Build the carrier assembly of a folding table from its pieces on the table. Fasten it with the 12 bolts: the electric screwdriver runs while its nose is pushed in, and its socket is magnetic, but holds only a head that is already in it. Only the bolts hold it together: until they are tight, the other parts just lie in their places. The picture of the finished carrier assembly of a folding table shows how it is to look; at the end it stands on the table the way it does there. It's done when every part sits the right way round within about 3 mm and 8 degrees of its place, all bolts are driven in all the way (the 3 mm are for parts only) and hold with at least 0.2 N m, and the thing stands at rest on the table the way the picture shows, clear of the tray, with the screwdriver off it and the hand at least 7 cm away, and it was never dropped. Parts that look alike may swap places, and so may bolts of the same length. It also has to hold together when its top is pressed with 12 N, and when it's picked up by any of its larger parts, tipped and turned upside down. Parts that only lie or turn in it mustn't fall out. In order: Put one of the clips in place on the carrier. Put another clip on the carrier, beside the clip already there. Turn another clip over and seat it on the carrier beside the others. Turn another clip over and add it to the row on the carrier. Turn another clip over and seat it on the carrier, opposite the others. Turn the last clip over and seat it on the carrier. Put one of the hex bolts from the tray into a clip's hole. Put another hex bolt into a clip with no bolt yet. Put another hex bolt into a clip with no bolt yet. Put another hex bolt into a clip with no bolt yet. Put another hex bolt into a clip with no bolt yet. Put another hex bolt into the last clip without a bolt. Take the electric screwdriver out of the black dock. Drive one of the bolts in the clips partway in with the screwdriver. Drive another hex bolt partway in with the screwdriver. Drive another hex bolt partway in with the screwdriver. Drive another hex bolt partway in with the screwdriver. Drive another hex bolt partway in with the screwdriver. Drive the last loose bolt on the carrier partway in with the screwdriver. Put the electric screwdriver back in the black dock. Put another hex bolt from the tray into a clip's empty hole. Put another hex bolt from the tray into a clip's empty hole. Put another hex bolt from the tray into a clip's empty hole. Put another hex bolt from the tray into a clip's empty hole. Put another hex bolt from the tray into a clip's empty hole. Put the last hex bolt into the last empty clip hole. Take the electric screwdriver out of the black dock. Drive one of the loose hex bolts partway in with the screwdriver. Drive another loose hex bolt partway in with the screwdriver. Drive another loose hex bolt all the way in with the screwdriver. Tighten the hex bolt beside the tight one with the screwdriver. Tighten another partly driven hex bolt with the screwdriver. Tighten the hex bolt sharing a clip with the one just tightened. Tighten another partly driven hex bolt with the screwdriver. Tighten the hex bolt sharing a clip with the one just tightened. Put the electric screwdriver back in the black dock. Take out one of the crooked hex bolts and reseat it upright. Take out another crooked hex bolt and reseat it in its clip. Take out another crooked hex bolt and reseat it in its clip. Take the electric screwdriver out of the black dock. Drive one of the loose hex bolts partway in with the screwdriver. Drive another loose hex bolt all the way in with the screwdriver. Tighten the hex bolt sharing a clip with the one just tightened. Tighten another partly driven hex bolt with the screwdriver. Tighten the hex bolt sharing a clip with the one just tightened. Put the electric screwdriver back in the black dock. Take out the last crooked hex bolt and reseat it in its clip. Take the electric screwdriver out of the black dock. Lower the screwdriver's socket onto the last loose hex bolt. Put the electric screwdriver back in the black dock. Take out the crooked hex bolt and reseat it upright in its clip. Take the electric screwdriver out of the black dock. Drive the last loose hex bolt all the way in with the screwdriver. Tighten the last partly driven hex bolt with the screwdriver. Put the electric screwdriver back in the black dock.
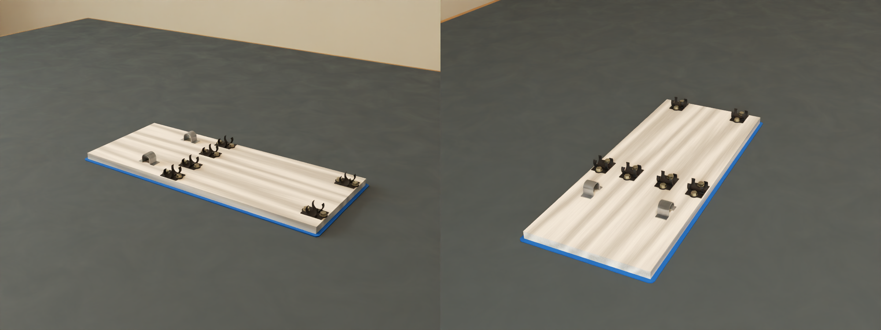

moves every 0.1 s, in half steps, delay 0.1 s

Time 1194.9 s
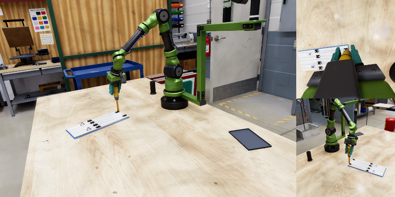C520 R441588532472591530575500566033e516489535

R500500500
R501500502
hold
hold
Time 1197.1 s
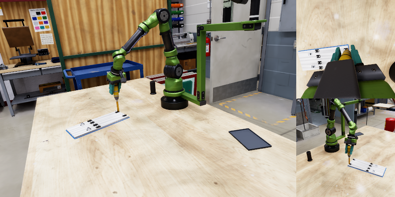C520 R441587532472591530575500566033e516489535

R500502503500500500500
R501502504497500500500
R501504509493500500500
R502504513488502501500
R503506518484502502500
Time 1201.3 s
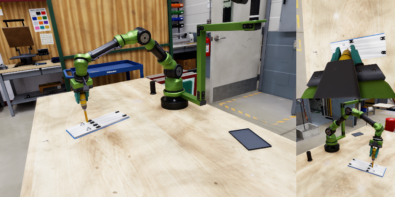C520 R405584494474591532577500563033e488510507

hold
R502498499
hold
hold
hold
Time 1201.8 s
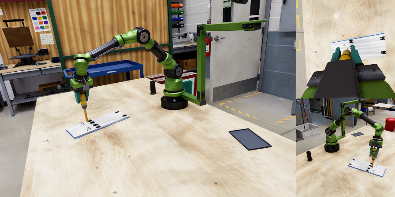C520 R406583494474591531577500563033e488510508

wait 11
R501500502
R502500503
R502500503
R502500503
R502500503
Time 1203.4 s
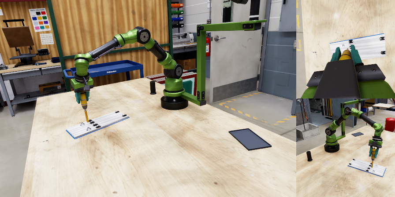C520 R406584495474591531577500563033e489509509

R502500503
R502500503
R502500503
R502500503
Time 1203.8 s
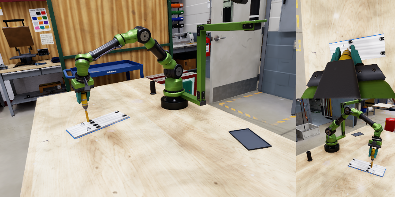C520 R406584495474591531577500563033e489509509

R504500505
hold
R502500503
R502500503
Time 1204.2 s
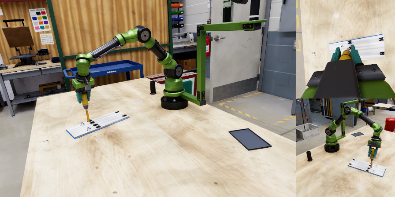C520 R407584496474591531577500563033e489508509

R502500503
R502500503
R504500505
hold
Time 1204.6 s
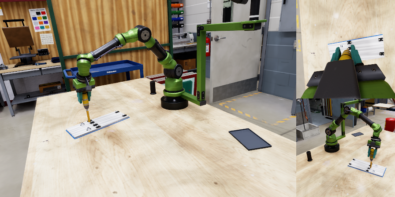C520 R407585497474591531577500563033e490508510

R502500503
R502500503
R502500503
R501502502
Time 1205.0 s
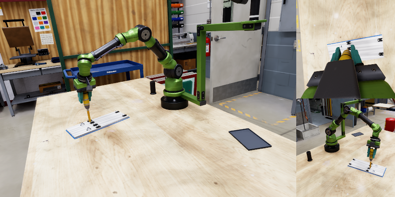C520 R408585498474591531577500563033e490507510

R500504500
R500504500
R500504500
R502504499
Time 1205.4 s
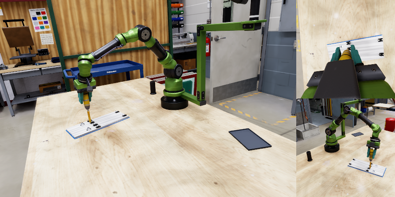C520 R408586498474591531577500563033e490507510

R502506499
R500506500
R500508500
R500510500
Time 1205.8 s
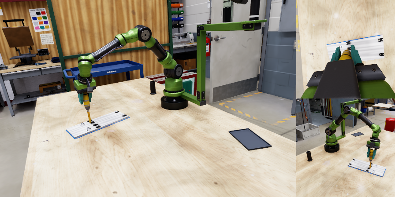C520 R408586498474591531577500563033e490508510

R500510500
hold
hold
R500502500
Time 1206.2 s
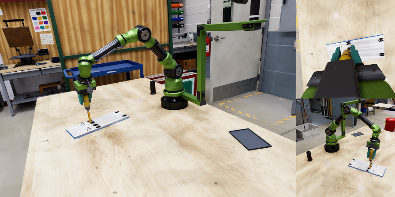C520 R408587498474591531577500563033e490508510

hold
R500502500
hold
hold
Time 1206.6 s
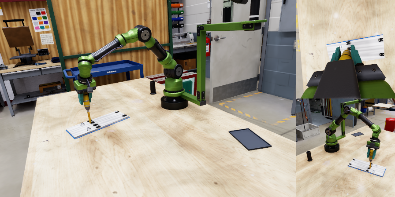C520 R408587498474591531577500563033e490508510

hold
Re510506480
hold
hold
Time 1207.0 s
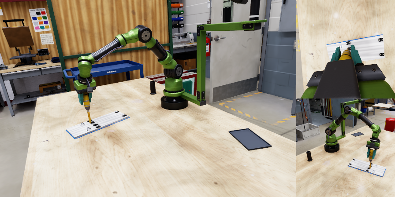C520 R408587498474591531577500563033e491508507

hold
hold
hold
hold
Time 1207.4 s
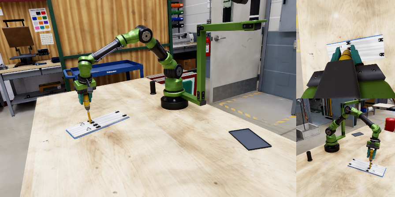C520 R408587498474591531577500563033e491508507

hold
hold
R500504500
R500506500
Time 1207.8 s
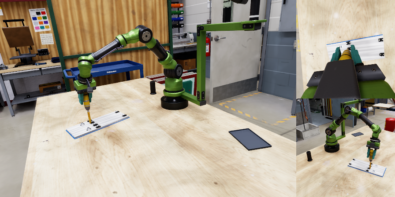C520 R408587498474591531577500563033e491508507

R500508500
R500510500
R500510500
hold
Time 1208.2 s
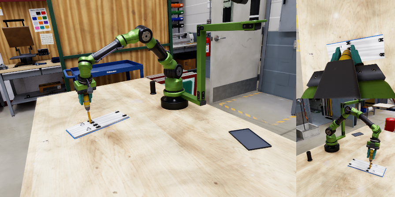C520 R408587498474591531577500563033e491509507

hold
hold
R500508500
hold
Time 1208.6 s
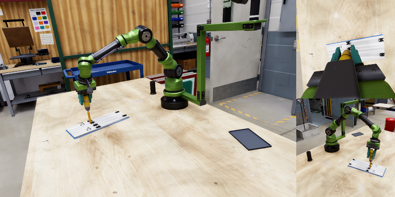C520 R408587498474591531577500563033e491509507

hold
R500508500
hold
hold
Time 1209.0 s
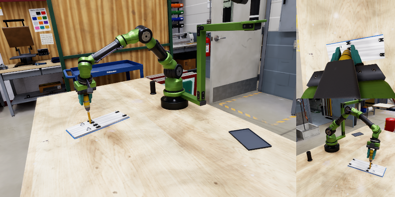C520 R408588498474591532577500563033e491509507

R501508502
hold
R500508500
hold
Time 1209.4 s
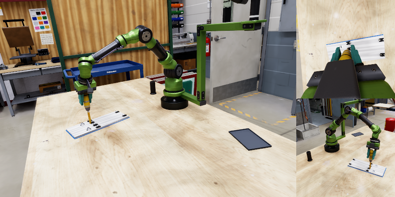C520 R408588498474591531577500563033e491509507

hold
hold
hold
hold
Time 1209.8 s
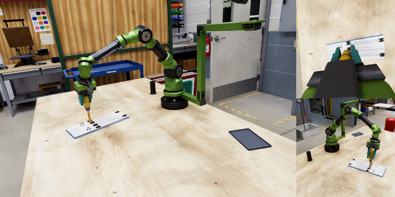C520 R408588498474591531577500564033e491509507

hold
hold
hold
R500504500
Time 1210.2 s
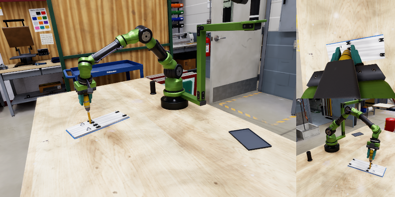C520 R408588498474591531577500563033e491509507

R500502500
R500500500
R500500500
hold
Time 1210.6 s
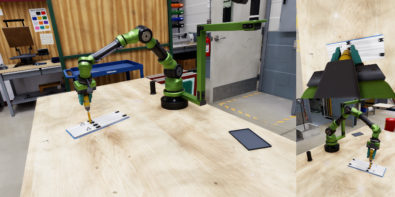C520 R408587498474591531577500563033e491509507

hold
hold
hold
Re505504489
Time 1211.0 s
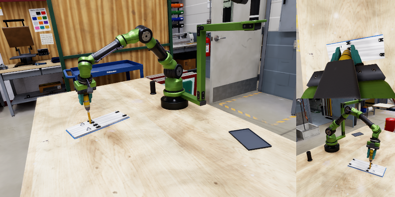C520 R408587498474591531577500563033e491509507

hold
hold
hold
hold
hold
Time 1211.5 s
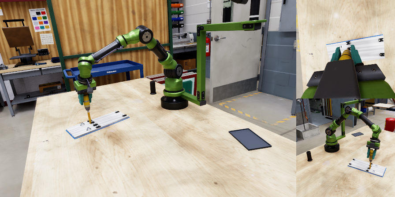C520 R408587498474591532577500563033e492509506

hold
hold
hold
hold
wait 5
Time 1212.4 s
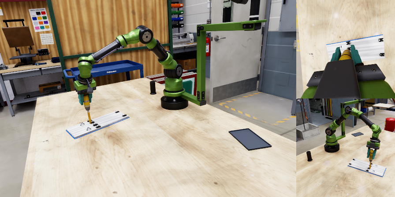C520 R408587498474591532577500563033e492509506

hold
hold
hold
hold
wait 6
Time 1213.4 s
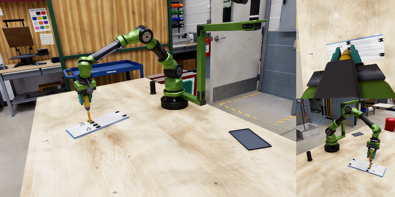C520 R408587498474591532577500563033e492509506

hold
hold
hold
hold
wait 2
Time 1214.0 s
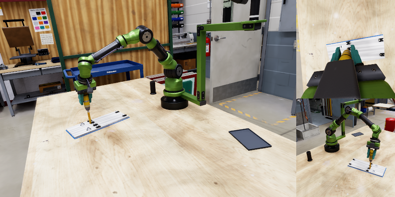C520 R408587498474591532577500563033e492509506

hold
hold
hold
hold
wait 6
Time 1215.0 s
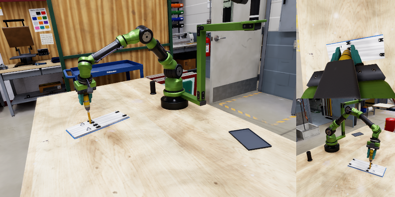C520 R408587498474591532577500563033e492509506

hold
hold
hold
R500502500502500499500
R499502496503500498500
